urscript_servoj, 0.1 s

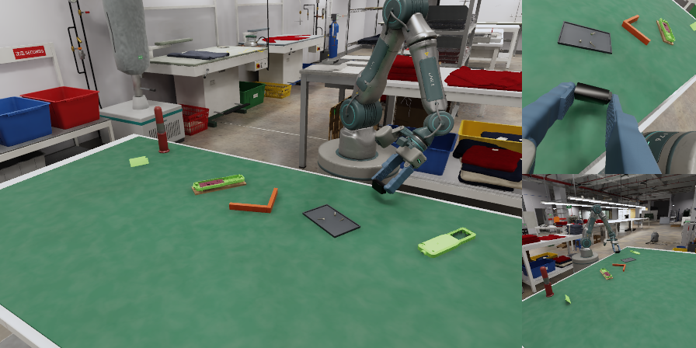R joints -55 18 136 -55 57 -37, 353 164 59, 45 -55 -70, -71 -70 9, 53. Torso joints 14. Base. Camera 1448 383 588, -78 -47 -43, -50 86 -2
servoj([-0.9613, 0.3165, 2.3707, -0.9613, 0.9901, -0.6520])
rq_move(106)
set_torso([0.014])
set_base([0.000, 0.000, 0.0000])

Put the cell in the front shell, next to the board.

servoj([-0.9381, 0.2445, 2.3394, -0.8739, 1.0503, -0.7394])
rq_move(134)
